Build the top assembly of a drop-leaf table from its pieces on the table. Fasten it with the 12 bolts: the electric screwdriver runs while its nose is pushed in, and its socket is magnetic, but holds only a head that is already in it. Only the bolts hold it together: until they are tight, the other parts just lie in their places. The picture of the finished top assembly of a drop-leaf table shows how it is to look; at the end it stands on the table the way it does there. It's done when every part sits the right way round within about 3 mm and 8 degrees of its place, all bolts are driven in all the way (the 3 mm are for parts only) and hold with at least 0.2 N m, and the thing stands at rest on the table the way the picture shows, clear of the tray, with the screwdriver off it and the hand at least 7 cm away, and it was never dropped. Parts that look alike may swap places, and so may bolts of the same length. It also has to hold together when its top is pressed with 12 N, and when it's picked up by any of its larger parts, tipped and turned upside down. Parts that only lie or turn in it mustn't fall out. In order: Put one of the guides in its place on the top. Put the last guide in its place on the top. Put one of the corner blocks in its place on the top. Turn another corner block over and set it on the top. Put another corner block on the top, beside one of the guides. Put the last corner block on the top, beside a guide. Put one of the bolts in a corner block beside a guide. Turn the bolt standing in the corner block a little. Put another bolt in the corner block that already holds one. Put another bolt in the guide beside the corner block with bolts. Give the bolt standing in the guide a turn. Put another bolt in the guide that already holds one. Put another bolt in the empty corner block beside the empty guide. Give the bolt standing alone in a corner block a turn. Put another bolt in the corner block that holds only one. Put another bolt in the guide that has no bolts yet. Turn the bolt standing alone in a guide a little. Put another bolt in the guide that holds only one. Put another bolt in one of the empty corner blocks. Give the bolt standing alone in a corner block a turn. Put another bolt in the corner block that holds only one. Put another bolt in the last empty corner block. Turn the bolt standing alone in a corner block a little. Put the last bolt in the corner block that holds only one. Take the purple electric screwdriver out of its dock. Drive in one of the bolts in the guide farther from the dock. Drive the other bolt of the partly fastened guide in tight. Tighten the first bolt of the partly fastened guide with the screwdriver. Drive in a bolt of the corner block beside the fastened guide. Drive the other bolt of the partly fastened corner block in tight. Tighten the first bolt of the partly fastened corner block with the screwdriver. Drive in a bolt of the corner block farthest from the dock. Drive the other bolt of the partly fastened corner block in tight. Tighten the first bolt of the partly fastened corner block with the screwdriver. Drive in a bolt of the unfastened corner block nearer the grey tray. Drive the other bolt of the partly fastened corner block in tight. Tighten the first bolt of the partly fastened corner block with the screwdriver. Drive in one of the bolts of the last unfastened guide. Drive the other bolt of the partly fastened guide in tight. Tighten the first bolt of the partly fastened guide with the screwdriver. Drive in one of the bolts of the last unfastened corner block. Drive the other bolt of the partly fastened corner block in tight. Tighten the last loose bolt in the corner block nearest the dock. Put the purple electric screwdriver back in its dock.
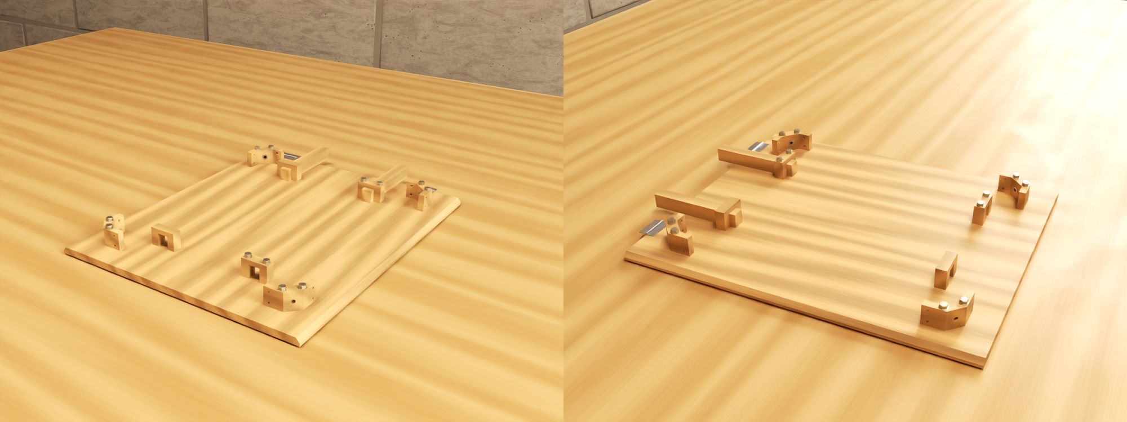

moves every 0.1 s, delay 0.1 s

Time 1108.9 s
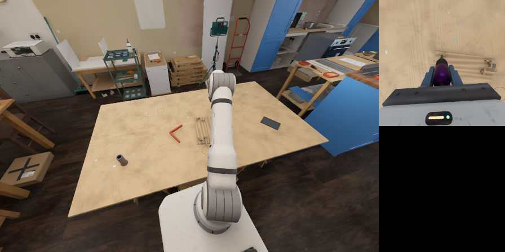C547 R558661454531594510525502403035e532564365 E481548

R510493509495500516500
R509493509496500515500
R508494507496500514500
R507498505497500510500
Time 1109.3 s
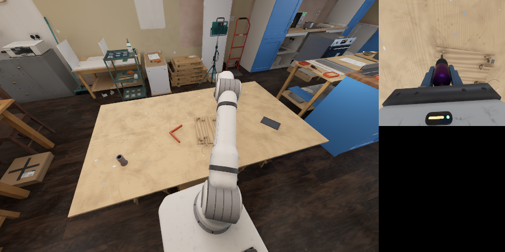C547 R562659458510599503525501403035e540571368 E481548

R505502503498500507500
hold
hold
hold
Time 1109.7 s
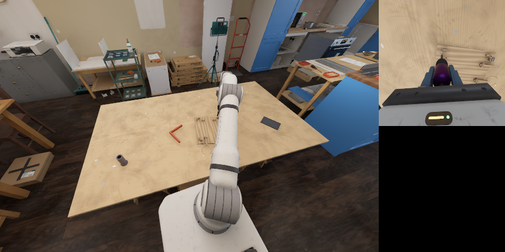C547 R564660459501600501525500403035e544578370 E481548

hold
R500499500
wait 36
R502500500
R505503501
R508505502
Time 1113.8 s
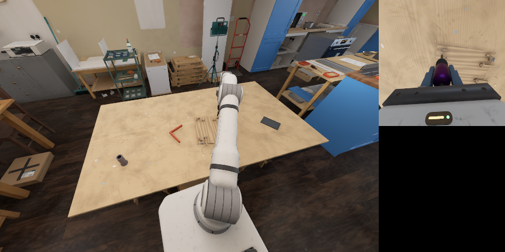C547 R564660459501600501525500403035e544578370 E481548

R508505501
R505503500
R502502500
R500501500
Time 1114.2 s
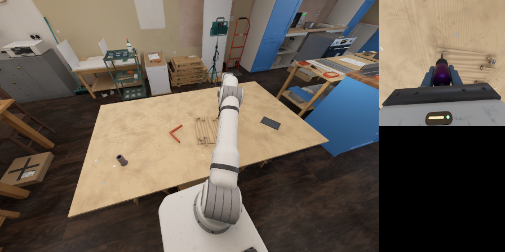C547 R567662460501600501525500403035e546581371 E481548

R500501500
R499500499
R500500500
R500500500
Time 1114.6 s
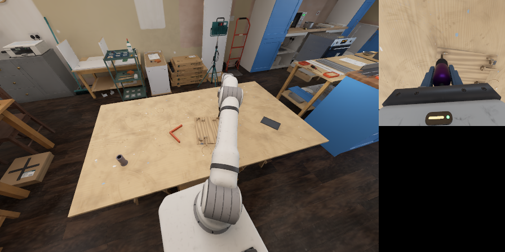C547 R567663460501600501525500403035e546582371 E481548

R500501500
R500501499
R500502499
R500503499
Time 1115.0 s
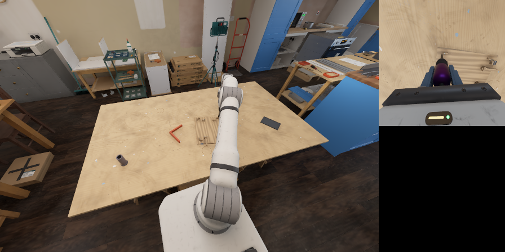C547 R567664460501600501525501403035e546582371 E481548

R500504499
hold
R500504500
hold
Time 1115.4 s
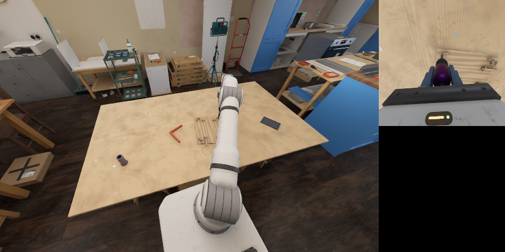C547 R567664460501600501525501403035e546582371 E481548

hold
hold
hold
R499504500
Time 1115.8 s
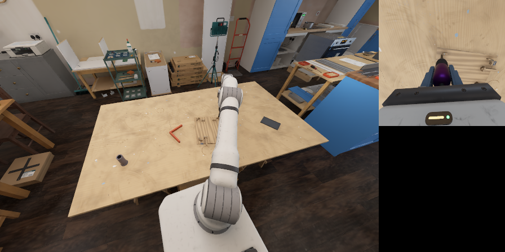C547 R567664460502600500525500403035e546582372 E481548

hold
hold
hold
hold
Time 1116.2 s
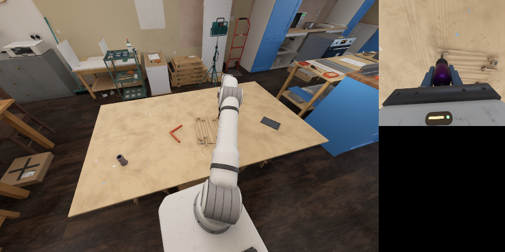C547 R567664460502600502525501403035e546582371 E481548

hold
hold
R501502499
R499500499
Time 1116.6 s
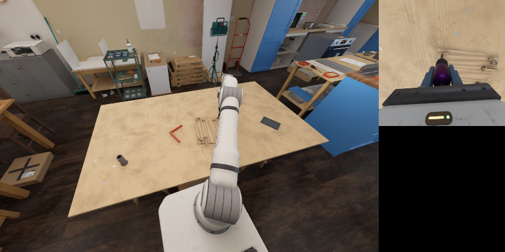C547 R567664460502600502525501403035e546582371 E481548

R498499501
R499497502
R500495501
R500493500
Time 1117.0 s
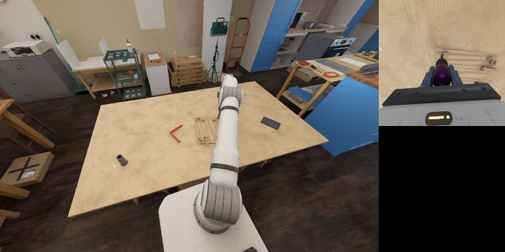C547 R567664460501600501525500403035e546582371 E481548

R500492499
hold
R500497500
hold
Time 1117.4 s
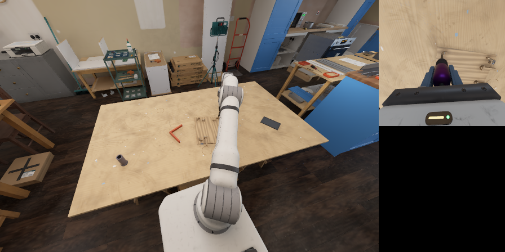C547 R567662460501600501525501403035e546581371 E481548

hold
hold
R498495499
R496490498
R494490498
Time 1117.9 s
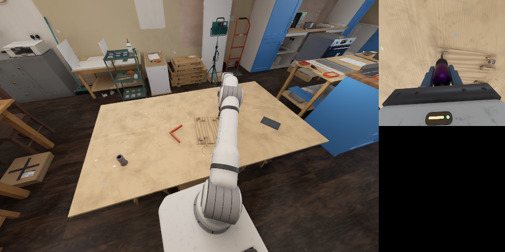C547 R567661460501600501525500403035e546581371 E481548

R493496498
R495500499
R498500499
hold
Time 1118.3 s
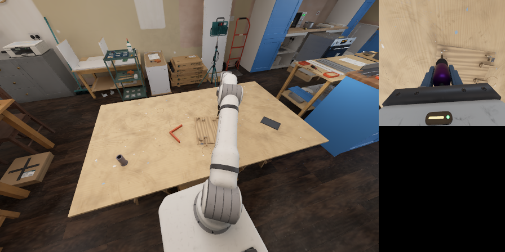C547 R564660459501600501525500403035e544578370 E481548

hold
hold
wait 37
R501500500
R504503501
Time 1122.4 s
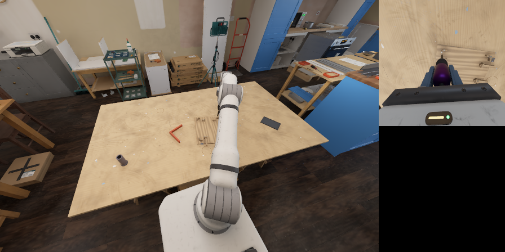C547 R564660459501600501525500403035e544578370 E481548

R506505501
R506505501
R505503501
R503502500
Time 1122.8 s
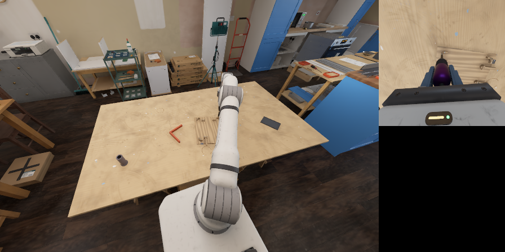C547 R566662460501600501525500403035e545580371 E481548

R501502500
hold
R500500500
R500500499
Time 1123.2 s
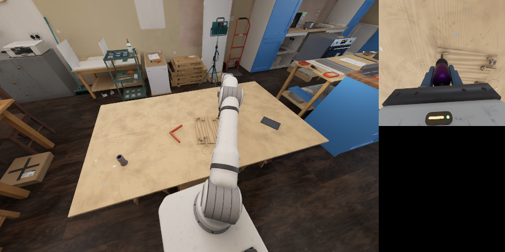C547 R567663460501600501525500403035e546582371 E481548

R500501499
R500501499
R500501500
R500502500
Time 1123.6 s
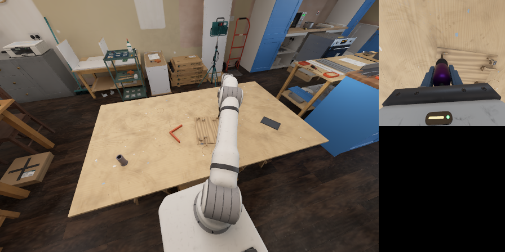C547 R567664460501600501525500403035e546582371 E481548

R500503500
R500504500
R500504500
R500504500
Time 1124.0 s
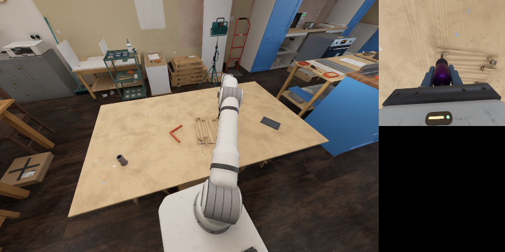C547 R567664460501600501525500403035e546582372 E481548

hold
R500504500
hold
hold
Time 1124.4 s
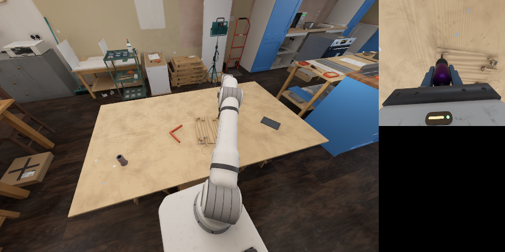C547 R567665460501600501525500403035e546583372 E481548

R500503500
hold
hold
hold
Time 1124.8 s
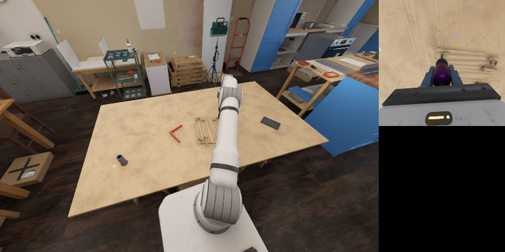C547 R567665460501600501525500403035e546583372 E481548

hold
hold
hold
hold
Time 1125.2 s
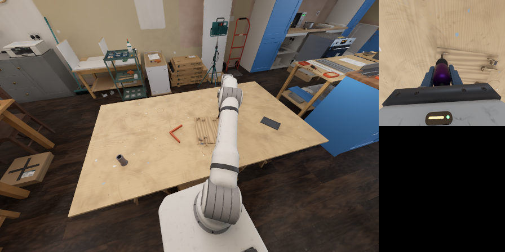C547 R567665460501600501525500403035e546583372 E481548

R500503500
R500504500
R500505500
R500506500
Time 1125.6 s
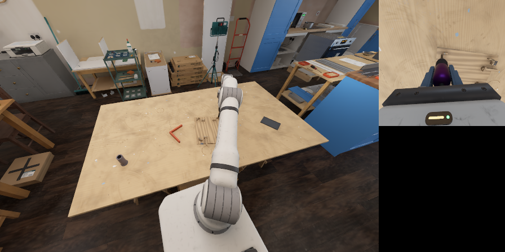C547 R567665460501600501525500403035e546583372 E481548

hold
hold
hold
R500505500
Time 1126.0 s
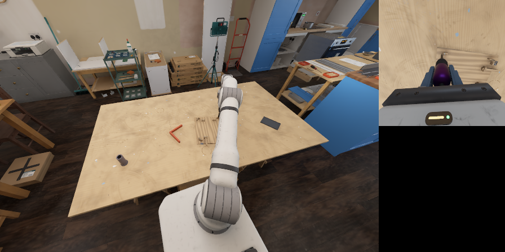C547 R567665460501600501525500403035e546583372 E481548

hold
hold
hold
hold
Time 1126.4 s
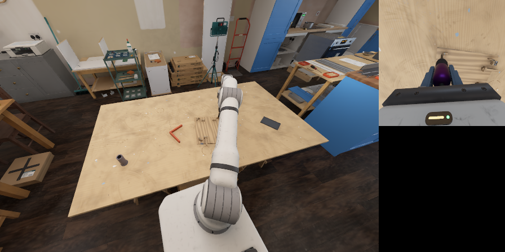C547 R567665460501600501525500403035e546583372 E481548

R500505500
hold
hold
hold
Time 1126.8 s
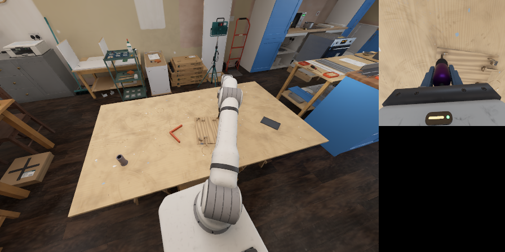C547 R567665460501600501525500403035e546583372 E481548

R500505500
hold
hold
hold
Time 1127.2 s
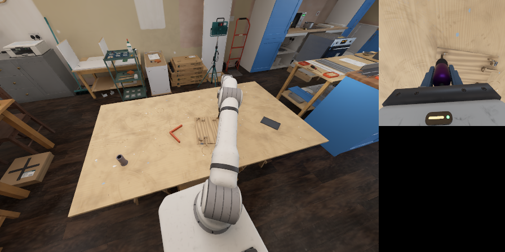C547 R567666460501600501526500404035e546583372 E481548

hold
R500505500
hold
hold
hold
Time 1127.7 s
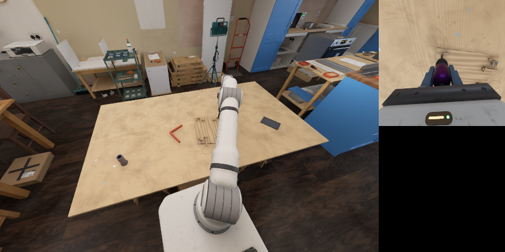C547 R567666460501600501525500403035e546583372 E481548

hold
hold
hold
hold
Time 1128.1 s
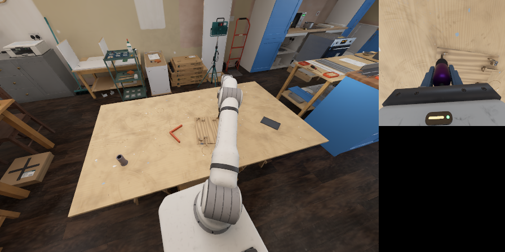C547 R567666460501600501525500403035e546583372 E481548

hold
R500503500
R500501500
R500500500
R500500500
R500500500
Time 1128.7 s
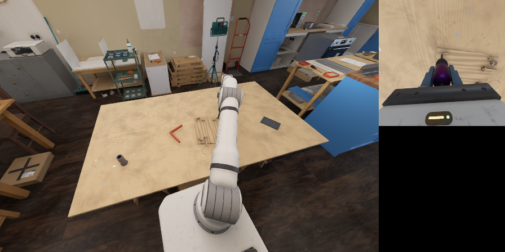C547 R567665460501600501525500403035e546583372 E481548

hold
hold
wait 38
R499501499501500499500
R497501498502500498500
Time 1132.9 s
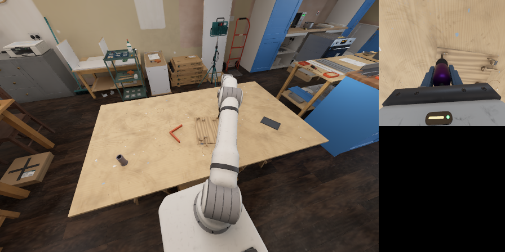C547 R567665460501600501525500403035e546582372 E481548

R495500496503500496500
R493501495504500494500
R492501494505500493500
R492501493505500493500
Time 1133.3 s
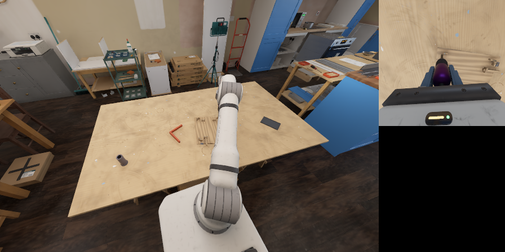C547 R565665458509599506525504403035e543575370 E481548

R492502493505500493500
R491502493505500493500
R491502493505500492500
R490503493505500493500
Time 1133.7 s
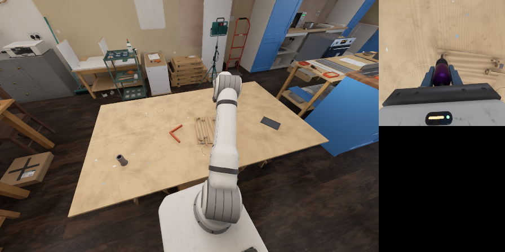C547 R562665456518597513526509404035e538566366 E481548

R491503493504500493500
R491503493504500494500
R493502494503500496500
R495500496502500498500
